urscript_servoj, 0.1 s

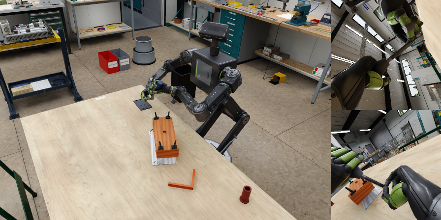R joints -2 56 -20 114 131 -17 -10, 429 -156 128, 9 96 -27, 98 -4 18, 0, tips 17 41 106, 19 50 107, 7 45 63, -10 43 56, -22 42 51. L joints 67 13 -100 117 -41 -75 19, 465 -104 240, 100 7 5, -5 96 -29, 0, tips 16 -43 124, 17 -53 123, 6 -42 79, -10 -38 76, -23 -36 73. Torso joints 366. Base. Camera 1193 1204 1103, -45 -69 -56, -84 54 2
servoj([-0.0352, 0.9750, -0.3515, 1.9925, 2.2787, -0.3000, -0.1713]) # right
rq_move(255) # right
set_thumb([0.017, 0.041, 0.106]) # right
set_index([0.019, 0.050, 0.107]) # right
set_middle([0.007, 0.045, 0.063]) # right
set_ring([-0.010, 0.043, 0.056]) # right
set_little([-0.022, 0.042, 0.051]) # right
servoj([1.1767, 0.2345, -1.7500, 2.0397, -0.7120, -1.3083, 0.3275]) # left
rq_move(255) # left
set_thumb([0.016, -0.043, 0.124]) # left
set_index([0.017, -0.053, 0.123]) # left
set_middle([0.006, -0.042, 0.079]) # left
set_ring([-0.010, -0.038, 0.076]) # left
set_little([-0.023, -0.036, 0.073]) # left
set_torso([0.366])
set_base([0.000, 0.000, 0.0000])

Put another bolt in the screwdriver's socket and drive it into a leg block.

servoj([-0.0274, 0.9788, -0.3601, 2.0006, 2.2761, -0.2928, -0.1643]) # right
set_thumb([0.020, 0.054, 0.098]) # right
set_index([0.022, 0.037, 0.098]) # right
set_little([-0.021, 0.042, 0.051]) # right
servoj([1.1678, 0.2254, -1.7530, 2.0301, -0.7222, -1.3164, 0.3315]) # left
set_thumb([0.017, -0.056, 0.119]) # left
set_index([0.019, -0.041, 0.118]) # left
set_middle([0.006, -0.043, 0.074]) # left
set_ring([-0.010, -0.041, 0.066]) # left
set_little([-0.021, -0.039, 0.060]) # left
set_base([0.000, 0.000, 0.0001])
